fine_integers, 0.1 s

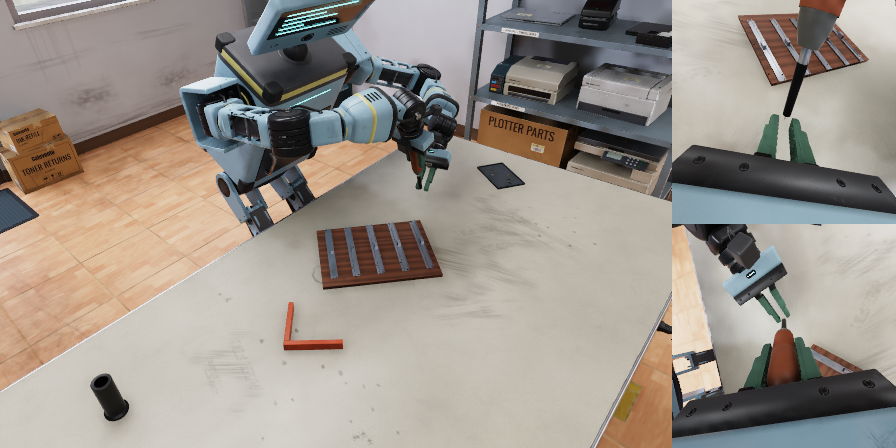R 488 90 191, -11 40 -91, 99 -3 -14, 31. L 468 163 60, 19 -74 -65, -97 -25 0, 16. Base. Camera 1162 -928 851, -57 58 -59, 74 67 -5
48775,8968,19108,-20009,-18814,-2786,3054,46809,16310,5987,19500,-15034,8972,1580,0,0,0

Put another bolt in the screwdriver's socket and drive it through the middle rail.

48687,8365,19661,-20299,-18544,-2689,0,46773,17097,5867,19204,-15705,9095,1580,1,3,0
